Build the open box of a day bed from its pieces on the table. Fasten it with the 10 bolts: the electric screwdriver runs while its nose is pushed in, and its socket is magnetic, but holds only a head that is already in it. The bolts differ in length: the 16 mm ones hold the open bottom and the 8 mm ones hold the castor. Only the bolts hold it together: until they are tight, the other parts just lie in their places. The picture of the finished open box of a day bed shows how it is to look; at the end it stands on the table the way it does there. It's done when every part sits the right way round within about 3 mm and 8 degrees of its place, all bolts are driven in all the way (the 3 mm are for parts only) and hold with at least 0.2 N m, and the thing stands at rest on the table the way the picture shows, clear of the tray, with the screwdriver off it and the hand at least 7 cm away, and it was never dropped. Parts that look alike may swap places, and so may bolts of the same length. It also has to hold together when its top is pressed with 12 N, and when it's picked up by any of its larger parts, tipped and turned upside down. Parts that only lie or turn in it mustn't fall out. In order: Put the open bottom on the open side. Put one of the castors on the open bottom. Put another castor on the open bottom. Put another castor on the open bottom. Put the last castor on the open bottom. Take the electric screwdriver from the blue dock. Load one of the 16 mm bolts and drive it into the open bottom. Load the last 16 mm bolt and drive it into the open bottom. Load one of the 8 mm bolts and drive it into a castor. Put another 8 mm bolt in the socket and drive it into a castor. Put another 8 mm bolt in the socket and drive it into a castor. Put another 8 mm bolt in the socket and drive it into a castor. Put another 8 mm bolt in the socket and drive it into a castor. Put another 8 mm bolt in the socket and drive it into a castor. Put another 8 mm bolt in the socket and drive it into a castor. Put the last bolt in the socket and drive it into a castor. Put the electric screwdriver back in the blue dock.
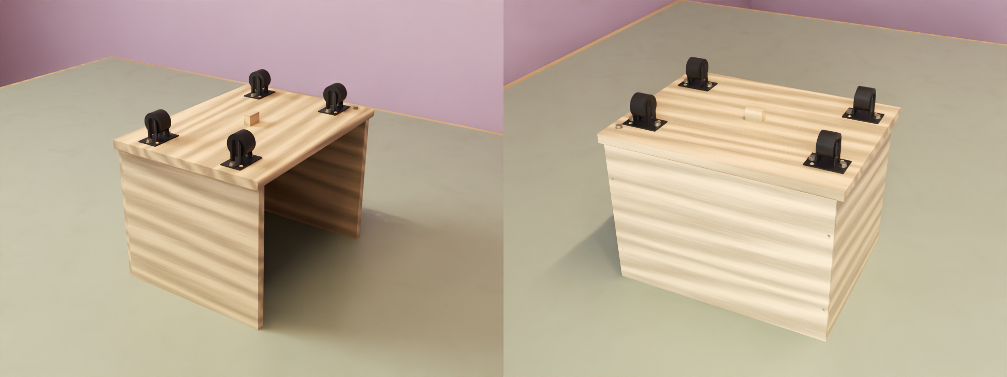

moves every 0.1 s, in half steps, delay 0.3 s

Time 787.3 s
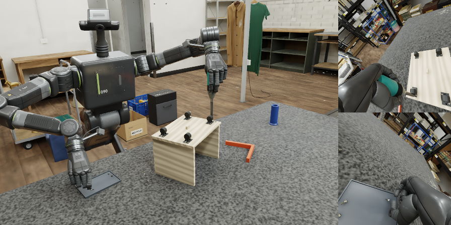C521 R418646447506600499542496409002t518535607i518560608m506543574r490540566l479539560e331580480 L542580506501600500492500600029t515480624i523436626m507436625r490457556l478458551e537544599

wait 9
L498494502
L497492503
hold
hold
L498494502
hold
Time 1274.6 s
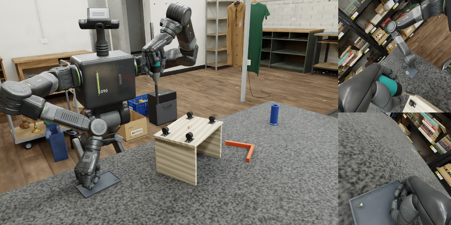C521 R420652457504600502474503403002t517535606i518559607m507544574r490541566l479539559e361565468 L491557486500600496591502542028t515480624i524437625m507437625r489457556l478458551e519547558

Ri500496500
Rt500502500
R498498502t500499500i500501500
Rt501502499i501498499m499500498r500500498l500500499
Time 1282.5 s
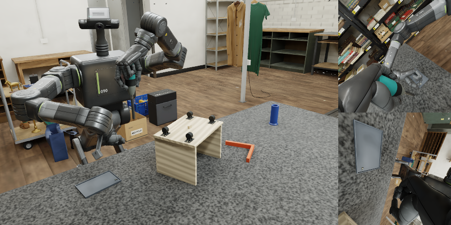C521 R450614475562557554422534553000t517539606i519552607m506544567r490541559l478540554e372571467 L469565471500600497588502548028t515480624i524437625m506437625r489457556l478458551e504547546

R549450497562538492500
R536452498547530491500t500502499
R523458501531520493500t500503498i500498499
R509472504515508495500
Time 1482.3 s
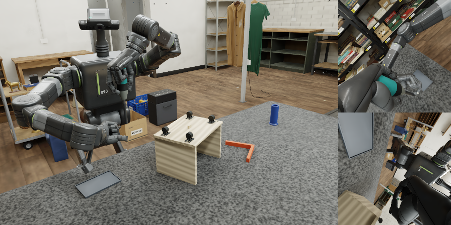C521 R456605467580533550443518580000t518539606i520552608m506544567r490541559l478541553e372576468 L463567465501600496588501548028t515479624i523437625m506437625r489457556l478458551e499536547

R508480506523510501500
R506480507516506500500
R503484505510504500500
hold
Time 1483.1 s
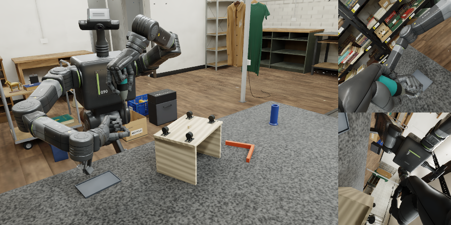C521 R460599467586519547454493588000t518539606i520552608m506544567r490541559l478541553e371582468 L463567465501600496588501548028t515479624i523437625m506437625r489457556l478458551e499536547

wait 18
L499500504
L500506502
L500512502
L500512500
L500506502
hold
hold
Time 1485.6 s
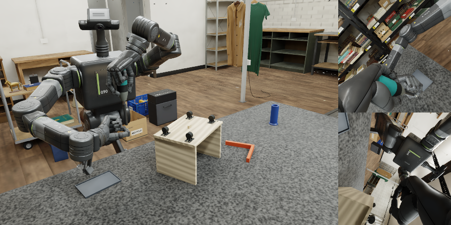C521 R459599467586519547454493588000t518539606i520552608m506544567r490541559l478541553e371582468 L463568465501600496588501548028t515479624i523437625m506437625r489457556l478458551e499537546

hold
Lt498476494
hold
hold
Lt499475493
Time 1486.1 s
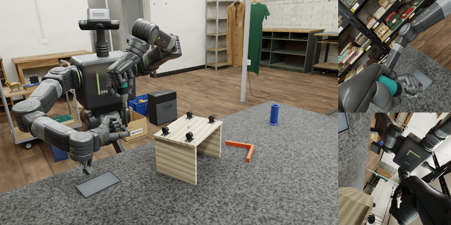C521 R460599467586519547454493588000t518539606i520552608m506544567r490541559l478541553e371582468 L463570465501600496588501548028t515479624i523437625m506437625r489457556l478458551e499537546

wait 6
Rt501506497i501493495 L500498508
Rt502511494i502489492m500500499r500501499 L501498512
Rt502513492i503487490m500500498r500501498l500500499 L503500514
R499496504t502514492m500500497l500501498 L504500516
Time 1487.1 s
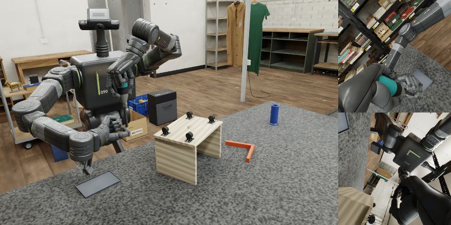C521 R460599467586519547454493588000t518539606i520552608m506544567r490541559l478541553e371582468 L463570465501600496588501548028t514480624i523437625m506437625r489457556l478458551e499537546

Rr500501498 L503500512
L499500506
R500496502i503486490 L500500502
Rm500501499r500500499 L500502500
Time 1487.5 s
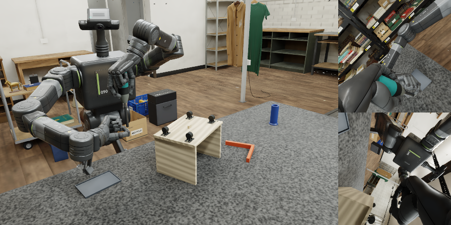C521 R459599467586519547454493588000t518540606i519552607m506545564r490542558l478541552e371582468 L463571467501600496588501548028t514480624i523437625m506437625r489457556l478458551e502537548

L500502502
L498502502t500475493
L498502502
L498502502
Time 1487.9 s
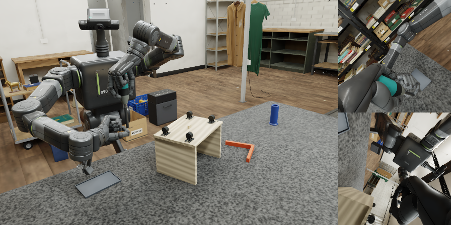C521 R459598467586519547454493588000t518540606i519552608m506545563r490543556l478542551e371582468 L463572466501600496588501548028t514480624i523437625m506437625r489457556l478458551e502538548

L500502502
L500504502
L501494504
hold
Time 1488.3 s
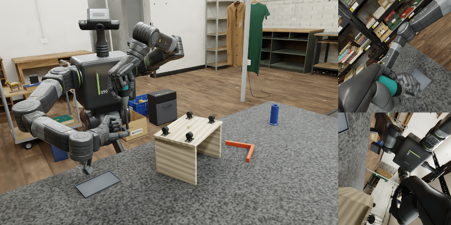C521 R459599467586519547454493588000t518540606i519552608m506545563r490543556l478542551e371582468 L463573466501600496588501548028t514480624i523437625m506437625r489457556l478458551e502539547

hold
hold
hold
hold
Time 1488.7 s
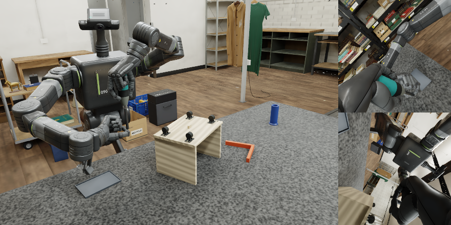C521 R459598467586519547454493588000t519540606i519552608m506545563r490543556l478542551e371582468 L463573466501600497588501548028t514480624i523437625m506437625r489457556l478458551e502539547

hold
L501496504
L499498504
L499498504500494500500
L501498504500482500500
L501496504498470500500
L503496503498466500500
L500496502500466500500
L500498502500466500500
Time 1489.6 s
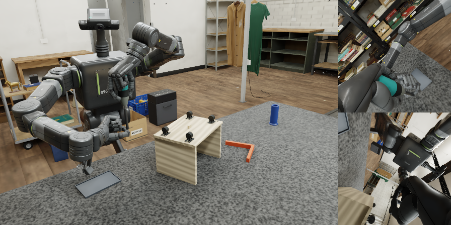C521 R459599467586519547454493588000t519540606i519552608m506545563r490543556l478542551e371582468 L463573466501600497585501552028t514480624i523437625m506437625r489457556l478458551e503538548

L500498500500466500500e501476514
Rt501513492 L502496502498466500500
Rt501513493i503487490 L502496502498466500500
Rt500510494i502489491 L503498503500468500500
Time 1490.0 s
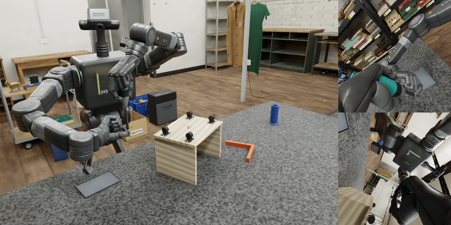C521 R459599467586519547454493588000t519540606i519552608m506545563r490543556l478542551e371582468 L463573468502600497571501570028t514480624i523437625m506437625r489457556l478458551e505535551

Rt500511494m500499501
Ri503488491 L501496504500502500500
Rt500512493 L499496504498512498500
Rt501513493i503487490
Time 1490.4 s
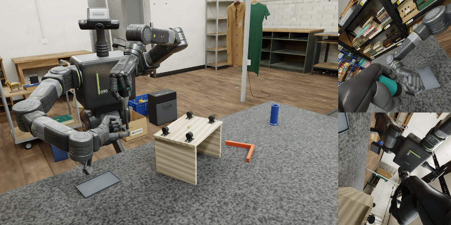C521 R459599467586519547454493588000t519540606i519552608m506545563r490543556l478542551e371582468 L463573469502600497554501584028t514480624i523437625m506437625r489457556l478458551e505530554

Rt501513492 L499498504500504500500
Ri503486489
Rm500501499 L501498504
hold
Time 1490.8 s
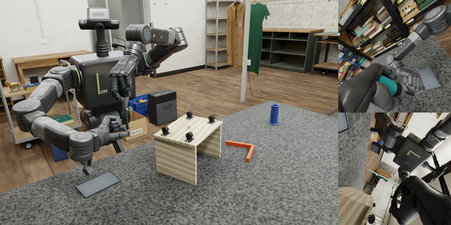C521 R460599467586519547454493588000t518540606i519552608m506544563r490543556l478542551e371582468 L463573469502600497556501583028t514480624i523437625m506437625r489457556l478458551e506531554

L501496504
L501492504
hold
L501492504
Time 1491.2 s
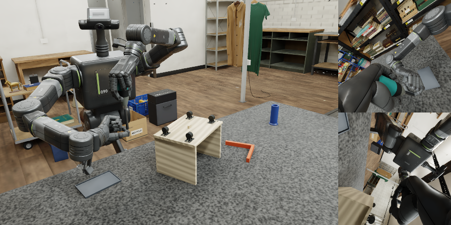C521 R459599467586519547454493588000t518540606i520552608m506545563r490543556l478542551e371582468 L463573469502600498556501583028t514480624i523437625m506437625r489457556l478458551e506531554

hold
hold
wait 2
Li498512495
hold
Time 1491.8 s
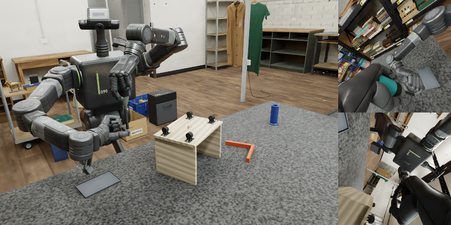C521 R459598467586519547454493588000t518540606i520552608m506545563r490543556l478542551e371581468 L463572469502600498556501583028t514480624i523437625m506437625r489457556l478458551e506531554

hold
hold
hold
hold
hold
hold
Lt500475493i498512496
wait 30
L501496504
Rt501509495i502490493
Rt500502499i500498499
Rt500499500i500501500
Rt500498500i500502500
Rt500497500i500502500
Rt500497500i500503500
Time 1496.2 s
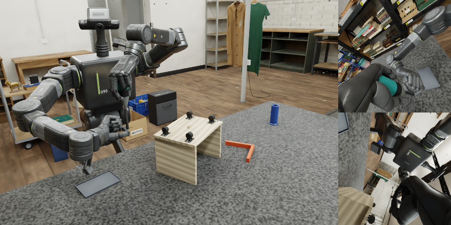C521 R459598467586519547454493588000t518540606i519552608m506545562r490543556l478542551e371581468 L463573469502600497556501583028t514479624i523437625m506437625r489457556l478458551e506531554

Rt500496500i499506500m500499504r500499502l501498502
Rt500498500m500498507r500498506l500499503
Rm500498507r500500505l501498506
Rm500500506r500499503
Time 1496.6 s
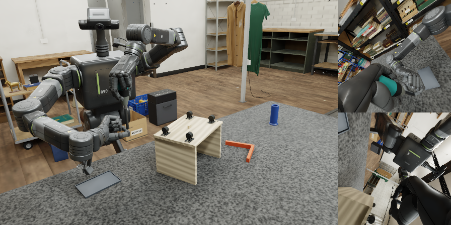C521 R459598467586519547454493588000t518537606i519554608m506545562r490543556l478542551e371581468 L463573469502600498556501583028t514479624i523437625m506437625r489457556l478458551e506531554

Rm500500505r500500502l500500503
Rm500500502r500500502l500500502
R500500502m500500502r500500502l500500502 L501494504
R500502502r500500502 L499488504
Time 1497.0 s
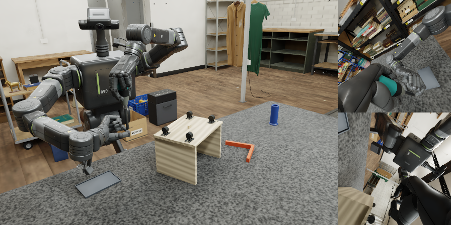C521 R459598467586519547454493588002t518535606i518560608m506543570r490541562l479539557e371581468 L463573469502600498556501583028t514479624i523437625m506437625r489457556l478458551e506531554

R498508502 L503478505e493488504
R492516500r500500502 L519470512500494500500
R485526495r500499501 L546468520500488500500
R484532491r500499501 L583478532500480500500
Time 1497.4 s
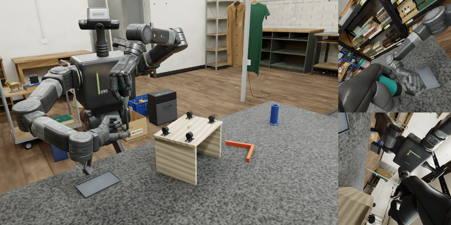C521 R459599467586519547454493588002t518535606i518560608m506543573r490541564l478539559e371582468 L463572469502600498556501583028t514479624i523437625m506437625r489457556l478458551e506531554

R488532492m500500501 L611490538500474500500e558494559
R493520497 L626498541500470500500
L622498542500470500500
R498498502 L618498543500472500500e549502563
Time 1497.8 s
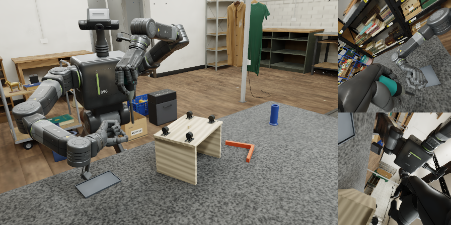C521 R457603465586519547454493588002t518535606i518560608m506543574r490540566l479539559e371584469 L470568472502600498551501586028t514479624i523437625m506437625r489457556l478458551e509528559

L619498545500470500500
L623496546500470500500
L624496548500470500500e536506561
L624496548500470500500
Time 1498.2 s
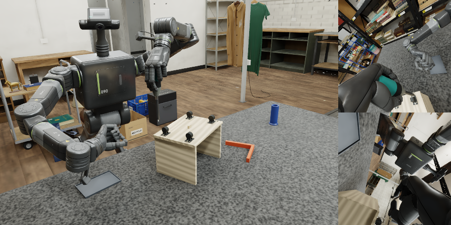C521 R456606465586519547454493588002t518535606i518560608m506543574r490540566l479539559e371585469 L493568481502600498533501594028t514479624i523437625m506437625r489457556l478458551e521528571

L624496548500470498500
L621498546500470498500e526512550
L615504544500472500500
L590516537500478500500
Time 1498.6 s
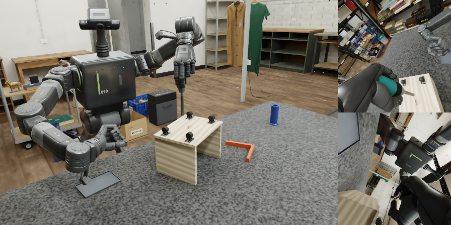C521 R456606465586519547454493588002t518535606i518560608m506543574r490540566l479539559e371585469 L516569490502600498513501599028t514479624i523437625m506437625r489457556l478458551e528529584

L561530525502486500500
L529538512e509512510
L507536505
L496526501
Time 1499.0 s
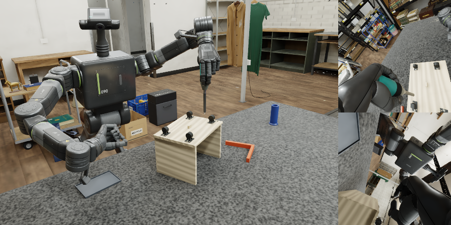C521 R456606465586519547454493588002t518535606i518560608m506543574r490540566l479539559e371585469 L536570499502600498495502600028t514479624i523437625m506437625r489457556l478458551e533532593

L494518501
L496508501
hold
L498496502
